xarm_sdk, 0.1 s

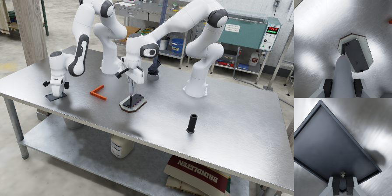R 554 -456 17, 0 -1 -100, -92 -39 0, 10. L 497 27 206, 2 0 -100, -57 -82 -1, 32. Camera 1554 472 842, -80 -26 -54, -36 93 8
right.set_servo_cartesian([554.3, -455.6, 17.4, -180.0, -0.4, -66.8])
right.set_gripper_position(105)
left.set_servo_cartesian([497.4, 26.5, 206.5, -179.7, -0.9, -35.0])
left.set_gripper_position(339)

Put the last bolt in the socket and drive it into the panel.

right.set_servo_cartesian([554.1, -456.2, 16.8, -179.9, -0.4, -66.9])
left.set_servo_cartesian([497.3, 26.5, 206.5, -179.8, -0.8, -34.9])
left.set_gripper_position(0)
